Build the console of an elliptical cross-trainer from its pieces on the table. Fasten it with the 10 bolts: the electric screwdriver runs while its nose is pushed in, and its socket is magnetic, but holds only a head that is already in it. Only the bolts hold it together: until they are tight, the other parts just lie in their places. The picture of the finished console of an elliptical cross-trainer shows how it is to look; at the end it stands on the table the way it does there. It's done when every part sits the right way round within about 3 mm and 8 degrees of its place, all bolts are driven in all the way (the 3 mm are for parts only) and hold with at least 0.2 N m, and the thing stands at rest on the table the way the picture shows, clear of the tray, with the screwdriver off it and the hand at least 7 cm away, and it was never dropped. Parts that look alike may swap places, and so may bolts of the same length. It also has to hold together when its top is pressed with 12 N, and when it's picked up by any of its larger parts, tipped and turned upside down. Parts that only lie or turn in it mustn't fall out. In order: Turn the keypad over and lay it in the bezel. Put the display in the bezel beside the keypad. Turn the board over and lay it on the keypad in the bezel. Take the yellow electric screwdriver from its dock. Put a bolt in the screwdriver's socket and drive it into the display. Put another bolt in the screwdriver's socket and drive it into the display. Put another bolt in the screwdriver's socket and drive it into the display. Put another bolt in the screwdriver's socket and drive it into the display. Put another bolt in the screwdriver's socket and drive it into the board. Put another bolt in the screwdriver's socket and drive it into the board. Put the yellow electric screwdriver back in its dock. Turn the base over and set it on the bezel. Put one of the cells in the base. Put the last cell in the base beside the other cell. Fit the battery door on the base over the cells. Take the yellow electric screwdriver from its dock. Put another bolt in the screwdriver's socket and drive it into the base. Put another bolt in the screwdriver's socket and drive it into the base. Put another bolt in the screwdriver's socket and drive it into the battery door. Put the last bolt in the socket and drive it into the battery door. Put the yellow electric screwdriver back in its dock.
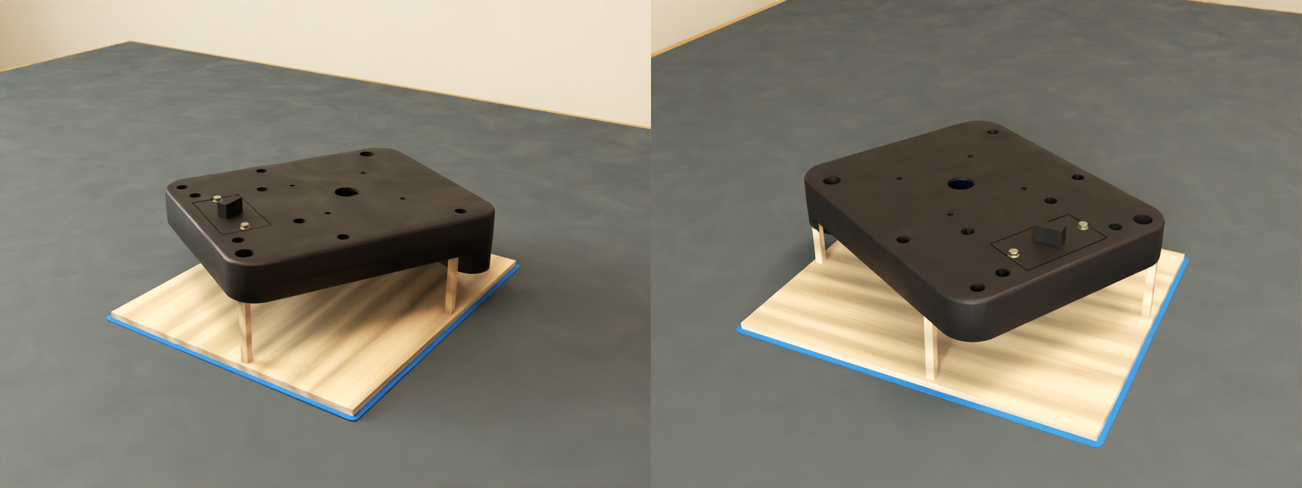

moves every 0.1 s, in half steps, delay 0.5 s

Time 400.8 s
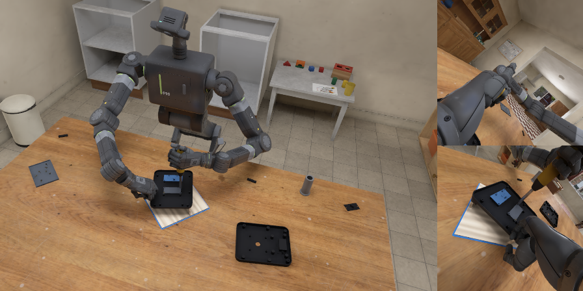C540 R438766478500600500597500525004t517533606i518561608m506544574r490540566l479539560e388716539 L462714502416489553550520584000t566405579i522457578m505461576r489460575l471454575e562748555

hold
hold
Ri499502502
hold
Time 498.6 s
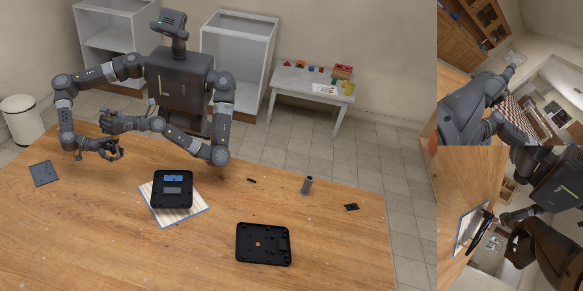C540 R408741508576519438563500578000t517539607i519552608m507545563r490543556l478541551e334705586 L394687514407488535532519593000t566405580i521460576m505462575r489462574l471455574e512742522

Rm499500506l501498505
Rm500501504r500501503l500500503
Rm500500502r500500502l500501503
R499504503m500500502r500500502l501500502 L502492504
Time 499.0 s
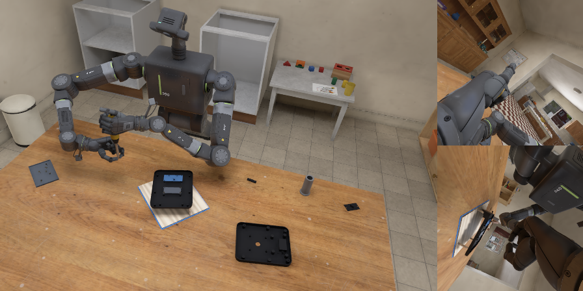C540 R408740508576519438563500578002t518534607i518558608m507544565r490543558l478541552e334705586 L394687514407488535532519593000t566405580i521460576m505462575r489462574l471455574e512742522

R494514506r500499502 L502484504e501488488
R483518514496498502500 L504472503
R467512527486494503500l500500501 L505462502
R469506526472488506500 L507448501499502498500
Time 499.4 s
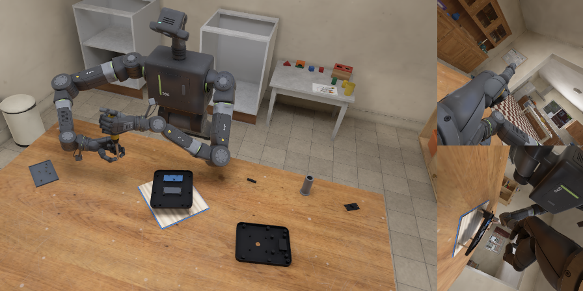C540 R408740508576519438563500578004t518534607i518561608m506543573r490542563l478539557e334705586 L394687514407488535532519593000t566405580i521460576m505462575r489462574l471455574e512743522

R488504511457482509500 L512432501500502496500e497446456
R510504493449478511500 L514422497
R520508482445476512500 L516416496502502495500e498426449
R520508482443476512500 L516418496501502493500
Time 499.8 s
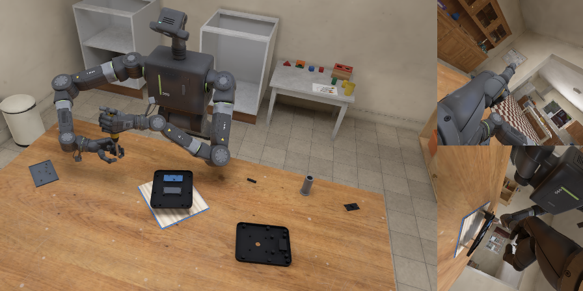C540 R406743509577518439562502578003t518534607i518561608m506543574r490541566l479539559e334705588 L394684515407488535532519593000t566405580i521460576m505462575r489462574l471455574e511740520

R518508483444476510500 L517416498501502493500e503418455
R515504485444476510500 L519418497
R517504484446474509500 L519416497500502496500e507420467
R517504484444474510500 L520418496501502493500
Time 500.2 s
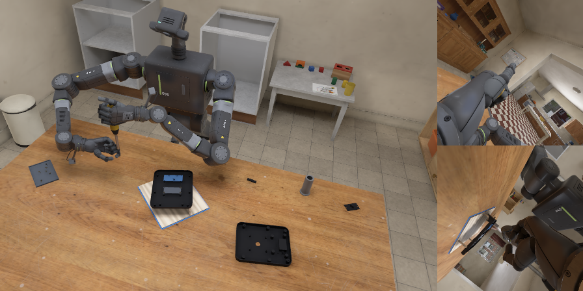C540 R404744511583506445551528581003t518534607i518561608m506543574r490541566l479539560e334707587 L396672514407489536533518592000t566405580i521460576m505462575r489462574l471455574e510730512

R518506483445474507500 L523418497501502493500e514412472
R518506483445474507500 L527420495501502493500
R518504483446474506500e515504469 L528420496501504493500
R519502481445472507500 L531418495501504493500
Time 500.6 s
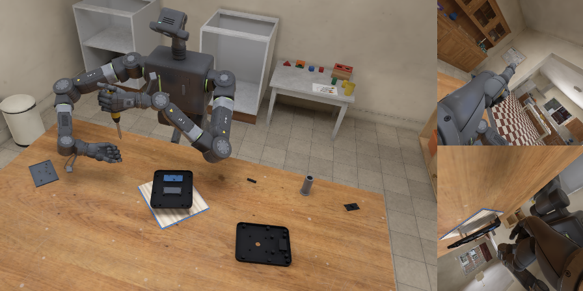C540 R407745508591494459536560571003t518534607i518561608m506543574r490541566l479539560e337709582 L399657513407491537535516592000t566405580i521460576m505462575r489462574l471455574e510715505

R519504481445470507500 L531420490501506493500e527424490
R519504481446470506500 L535424488502506495500
R520504482446470506500 L541428487502506495500
R520504482448470505500 L551442489502508495500e541454501
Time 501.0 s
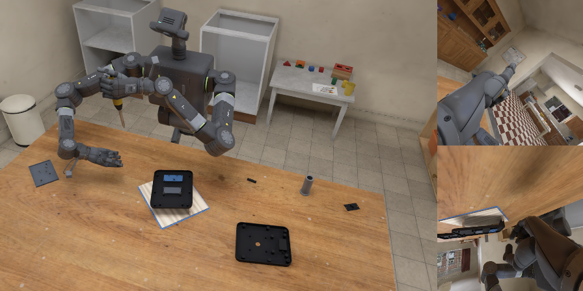C540 R411746505597487480522584549003t518534607i518561608m506543574r490541566l479539560e340711576 L403642512408495538537513592000t566405580i521460576m505462575r489462574l471455574e513699500

R520500482446470506500 L563458486500510496500
R521500480448470505500 L570486483499510498500
R522500481448468505500 L569518481498508501500
R522502481448468505500 L559548484499508503500m500499494
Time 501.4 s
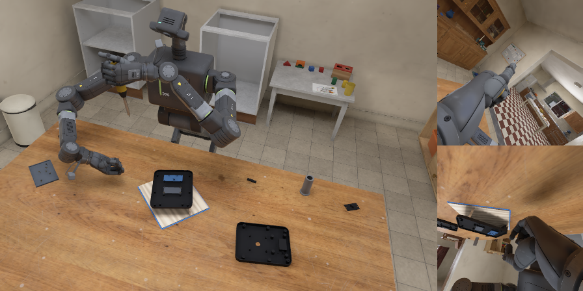C540 R414747502599488505511598519003t518534607i518561608m506543574r490541566l479539560e344712570 L408628510409498542541511590000t566405580i521460576m505463575r489462574l471455574e517686499

R520500482446468506500 L548564488499506503500
R520500482448468505500e518494474 L539566493497504504500e552564517
R519498485449466507500 L531568495497504504500i500500495
R522498486449464507500 L528572496497504504500
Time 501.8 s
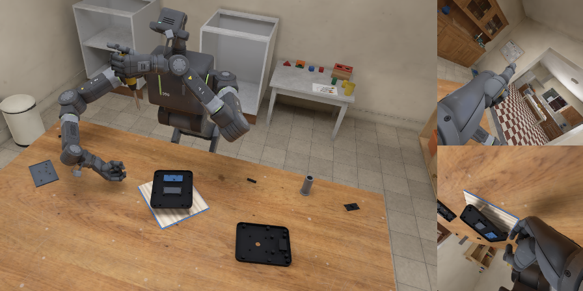C540 R417748499596497528507599486003t518534607i518561608m506543574r490541566l479539560e349713565 L420622507412499547547509588000t566405580i521460576m505463575r489462574l471455574e528685500

R522500486449464507500 L526574497497502504500
R522500486449466507500 L524574498497500504500
R522498486450466509500 L522574499497500504500e542552532
R523498488450464509500 L521574500
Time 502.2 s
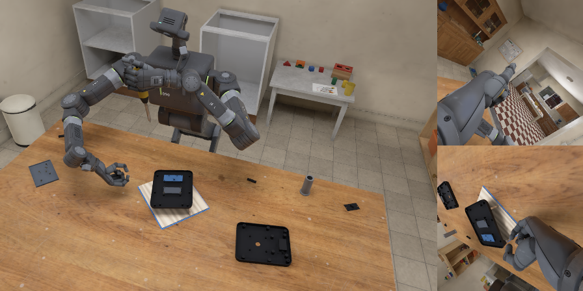C540 R421749496587513547511589455003t518534607i518561608m506543574r490541566l479539560e352713560 L429634504413497550549511586000t566405580i521460576m505463574r489462574l471455574e538698503

R523500488452464508500 L521574498498502501500
R522500490453464509500 L520576496499502503500
R522500490451464510500 L517576498497500504500
R524498489451464510500e511490487 L514576501
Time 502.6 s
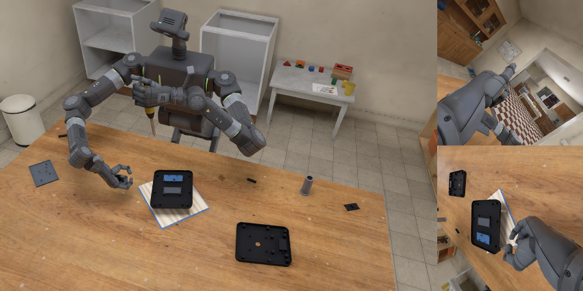C540 R424751494573536558521570431003t518534607i518561608m506543574r490541566l479539560e356713556 L434649503414494550549514586000t566405580i521461575m505463574r489462574l471455574e546710508

R524498489452462512500 L514576501496500502500
R521498489453462514500 L512576501
R524500489453462514500 L511578499498500501500
R522502490453462514500 L511578499498500501500
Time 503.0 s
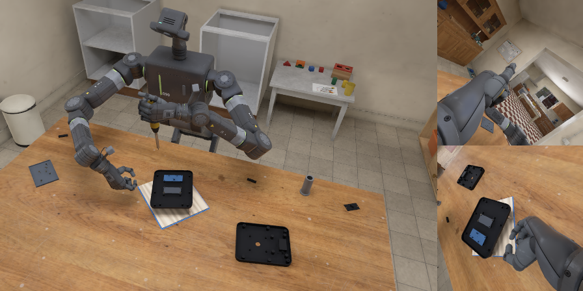C540 R428752491556559559536547419003t518534607i518561608m506543574r490541566l479539560e359712554 L438664501414492551549515586000t566405580i521461575m505463574r489462574l471455574e553720516

R522502490454464516500 L511576499498500501500
R521502493454462516500 L509574500496500502500
R524502494455464517500 L509568500
R524506494455464517500e505494493 L509564500498500501500r500499495
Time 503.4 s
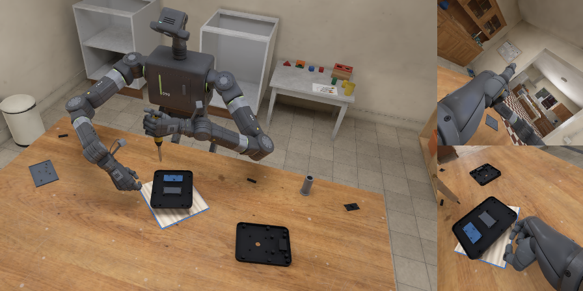C540 R432753489536580548554524419003t518534607i518561608m506543574r490541566l479539560e361711551 L441679501414491551549517586000t566405580i521461575m505463574r489462574l471455574e557729524

R521512493458466518500 L507554501
R515526494466472516500 L503546501
R510540497476480511500 L501536502
R507546501485488506500 L499528503
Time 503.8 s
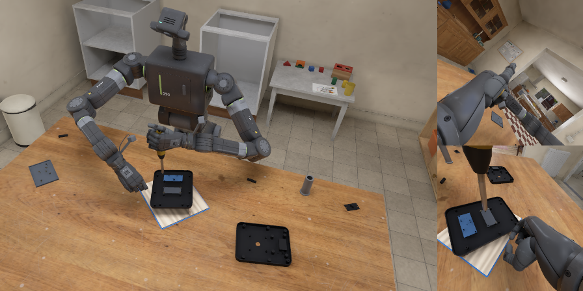C540 R435755486517594528571508430003t518534607i518561608m506543574r490541566l479539560e363710550 L443694500414490550548519586000t566405580i521461575m505463574r489462574l471455574e555742535

R504538503 L499518503
R502524504 L497508504
R501510502500500500500 L497502504
hold
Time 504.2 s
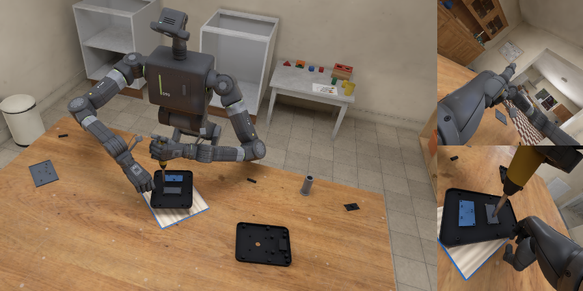C540 R438759483502600505584501446003t518534607i518561608m506543574r490541566l479539560e364711549 L445705500414489550548519586000t566405580i521461575m505463574r489462574l471455574e552748542

hold
hold
Ri499501500
hold
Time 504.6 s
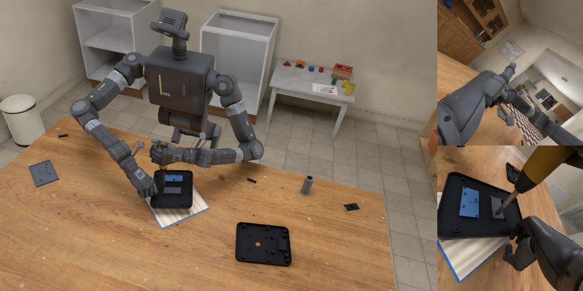C540 R439765483501600500586499449003t518534607i518560608m506543574r490541566l479539560e365714550 L444709500414489550548519586000t566405580i521461575m505463574r489462574l471455574e551750544

hold
Ri500502501
Ri499502501
hold
hold
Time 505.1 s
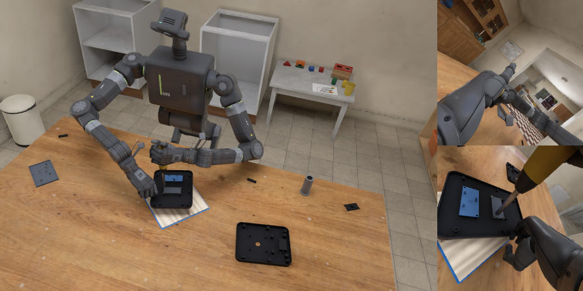C540 R439766483501600500586499449003t518534607i518560607m506543574r490541566l479539560e365714550 L444709500414489550548519586000t566405580i521461575m505463574r489462574l471455574e551750544

hold
Ri499502502
hold
hold
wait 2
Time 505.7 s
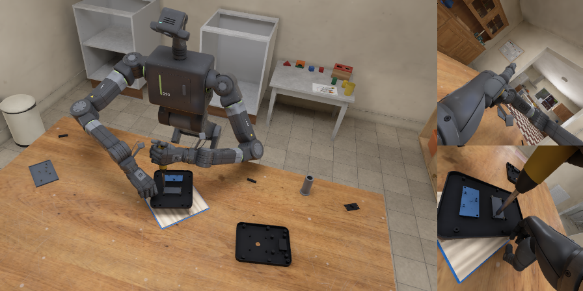C540 R439765483501600500586499449003t518534607i518560608m506543574r490541566l479539560e365714550 L444709500414489550548519586000t566405580i521461575m505463574r489462574l471455574e551750544

hold
hold
hold
hold
hold
Ri499503502
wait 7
L501500502
L501504502
L501506502
L501504502
L501504502
L499504503
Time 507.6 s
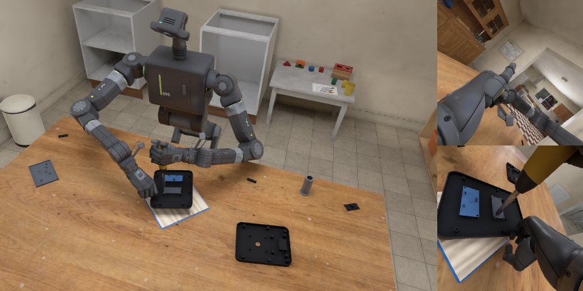C540 R439765483501600500586499449003t518534607i518560608m506543574r490541566l479539560e365714550 L444709500414489550548519586000t566405580i521461575m505463574r489462574l471455574e551750544

Ri499503501 L500504504
L500504504498500501500
hold
L499500503
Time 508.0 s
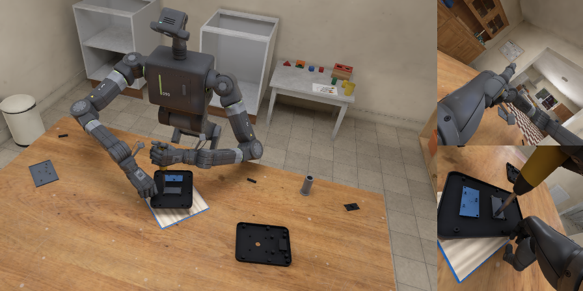C540 R439765483501600500586499449003t518534607i518560608m506543574r490541566l479539560e365714550 L445711500414489550548519586000t566405580i521461575m505463574r489462574l471455574e551751545

Ri499503502 L499498503
hold
hold
hold
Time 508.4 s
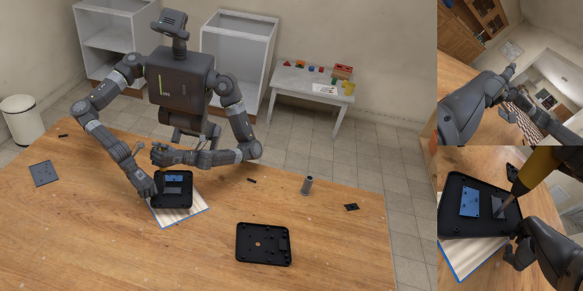C540 R439765483501600500586499449003t518534607i518561607m506543574r490541566l479539560e365714550 L445712500414489550548520586000t566405580i521461575m505463574r489462574l471455574e550752546

hold
hold
hold
hold
hold
hold
hold
hold
hold
hold
hold
Ri499503502
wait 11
L501496502
hold
hold
hold
hold
hold
hold
Ri499502502
hold
hold
hold
hold
hold
hold
hold
hold
Ri499503501
hold
hold
hold
hold
hold
hold
hold
hold
hold
hold
Ri499503502
hold
hold
L501496502
hold
L502496504
hold
hold
hold
hold
hold
hold
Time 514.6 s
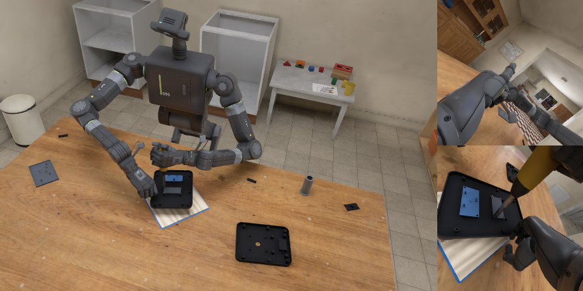C540 R439765483501600500586499449004t518534607i518561608m506543574r490541566l479539560e365714550 L445712500414489550548520586000t566405580i521461575m505463574r489462574l471455574e550752547

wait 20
L501498502
L501502502
L501506502
L499510503
Ri500502501 L499512503
hold
L500506500
hold
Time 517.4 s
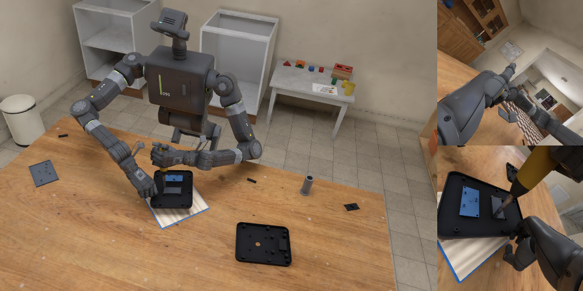C540 R439765483501600500586499449004t518534607i518561608m506543574r490541566l479539560e365714550 L445712500414489550548520586000t566405580i521461575m505463574r489462574l471455574e550752547

Ri499502501 L500506500
hold
L500508500
hold
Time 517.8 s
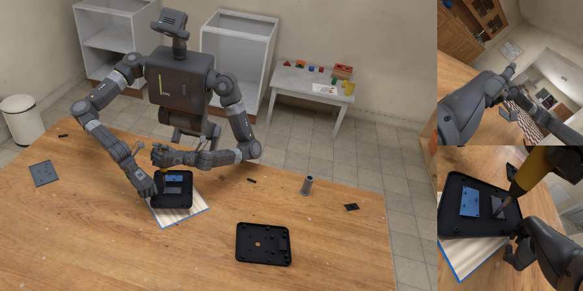C540 R439765483501600500586499449004t518534607i518561608m506543574r490541566l479539560e365714550 L445713500414489550548520586000t566405580i521461575m505463574r489462574l471455574e550752547

hold
hold
L500508500
Ri500501501
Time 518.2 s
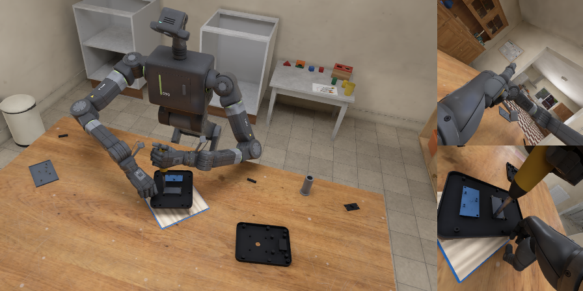C540 R439765483501600500586499449004t518534607i518561608m506543574r490541566l479539560e365714550 L445713501414490550548520586000t566405580i521461575m505463574r489462574l471455574e550753547

hold
hold
L502508499
Ri499501501
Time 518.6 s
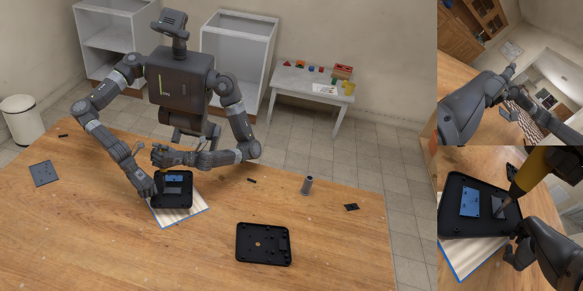C540 R439765483501600500586499449004t518534607i518561608m506543574r490541566l479539560e365714550 L445713500414490550548520586000t566405580i521461575m505463574r489462574l471455574e550753547

hold
hold
L499508498
hold
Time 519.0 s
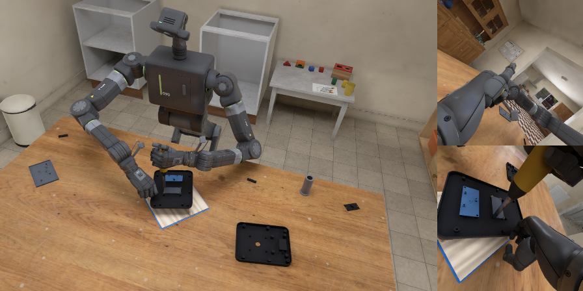C540 R439765483501600500586499449004t518534607i518561608m506543574r490541566l479539560e365714550 L445714501414490550548520585000t566405580i521461575m505463574r489462574l471455574e550753547

L500508500
hold
L500508500
hold
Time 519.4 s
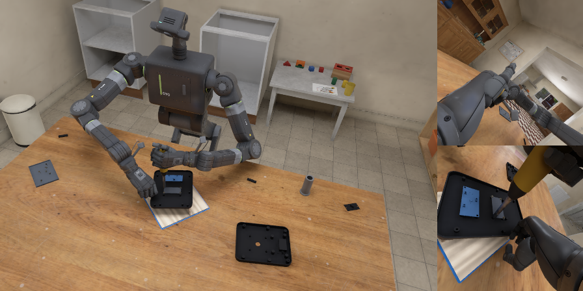C540 R439765483501600500586499449004t518534607i518561608m506543574r490541566l479539560e365714550 L445714501414490550548520586000t566405580i521461575m505463574r489462574l471455574e550753548

hold
L502508499
hold
hold
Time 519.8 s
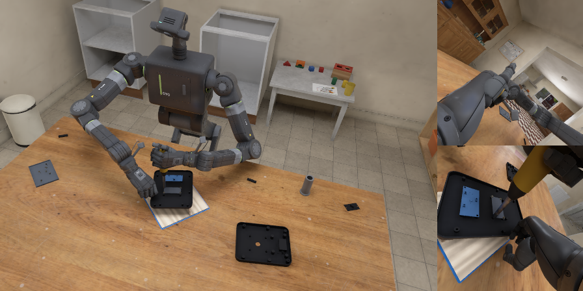C540 R439765483501600500586499449004t518534607i518561608m506543574r490541566l479539560e365714550 L445714501414490550548520585000t566405580i521461575m505463574r489462574l471455574e550753548

L499510498
hold
L500508500
hold
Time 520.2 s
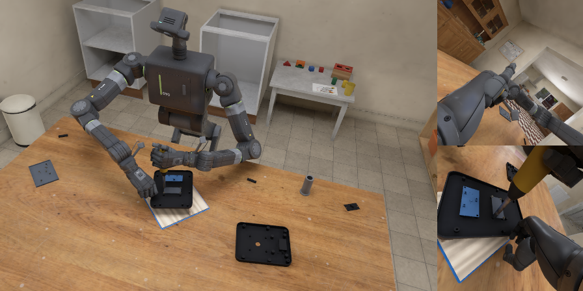C540 R439765483501600500586499449004t518534607i518561608m506543574r490541566l479539560e365714550 L445714501414490550548520585000t566405580i521461575m505463574r489462574l471455574e550753548

hold
hold
hold
L501510497
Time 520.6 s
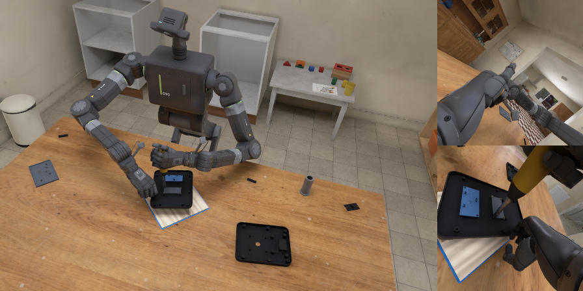C540 R439765483501600500586499449004t518534607i518561608m506543574r490541566l479539560e365714550 L445714501414490550548520585000t566405580i521461575m505463574r489462574l471455574e550753548

hold
L500508500
L500508500
Ri499500500
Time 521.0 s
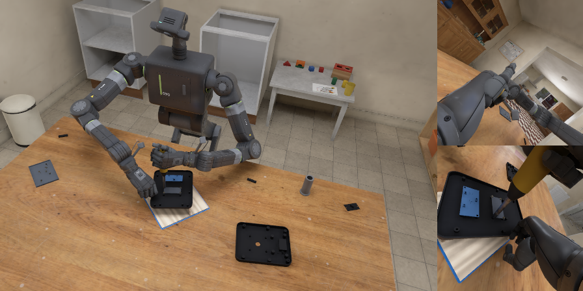C540 R439765483501600500586499449004t518534607i518561608m506543574r490541566l479539560e365714550 L445714501414490550548520585000t566405580i521461575m505463574r489462574l471455574e550753548

hold
hold
hold
hold
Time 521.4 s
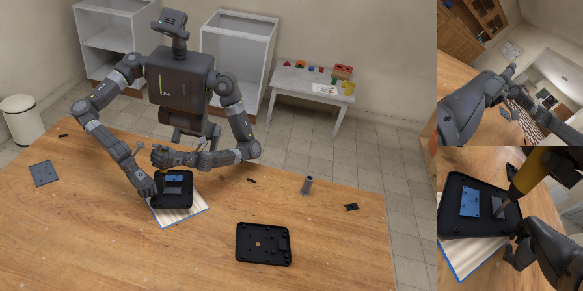C540 R439765483501600500586499449004t518534607i518561608m506543574r490541566l479539560e365714550 L445714500414490550547520586000t566405580i521460575m505463574r489461575l471455574e550753548

Le425552547
hold
Ri500501501
L500508500502500499500m500499494
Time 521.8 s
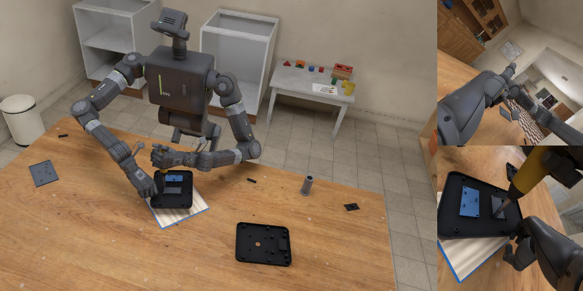C540 R439765483501600500586499449004t518534607i518561608m506543574r490541566l479539560e365714550 L445714501414490550548520586000t566405580i521461575m505463574r489462575l471455574e550753548

hold
hold
hold
hold
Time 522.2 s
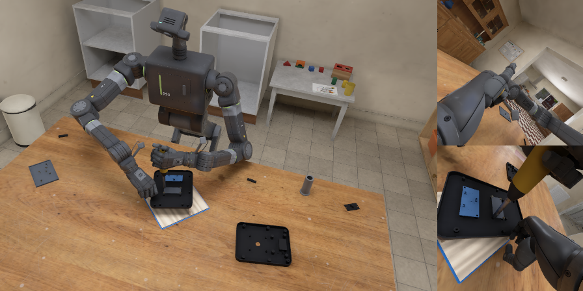C540 R439765483501600500586499449004t518534607i518561608m506543574r490541566l479539560e365714549 L445714501414490550548520586000t566405580i521461575m505463574r489462574l471455574e541759553

hold
hold
Ri499501500
hold
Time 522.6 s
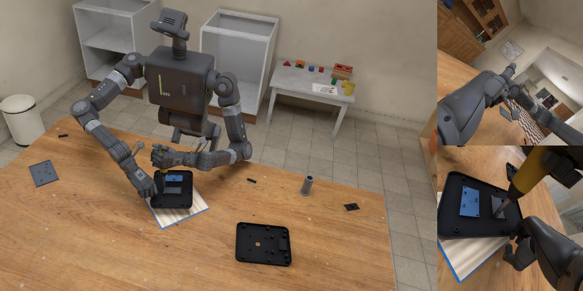C540 R439766483501600500586500449004t518534607i518561607m506543574r490541566l479539560e365714549 L445714501414490550548520586000t566405580i521461575m505463574r489462574l471455574e541759553

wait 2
L499504498
L499474498
L499436498
L499412498
R499498503i500500501 L499412503
R499482503 L500432504
R495464503 L500452504
R474450507500506500500 L501470502
R446454518500514500500e451472527 L501476502
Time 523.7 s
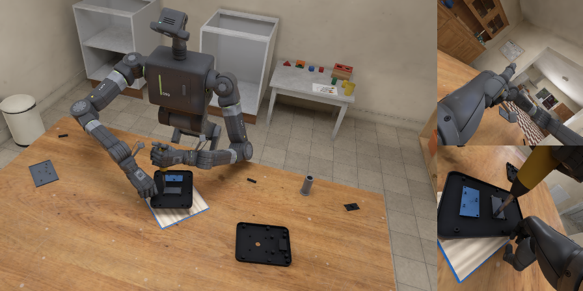C540 R439766483501600500586500449003t518534607i518560607m506543574r490541566l479539560e365714549 L445707500414489550548519586000t566405580i521461575m505463574r489462574l471455574e542756547

R414472526500522500500 L499484503
R397492533500526500500
R389504535500528500500
R387506536500530500500
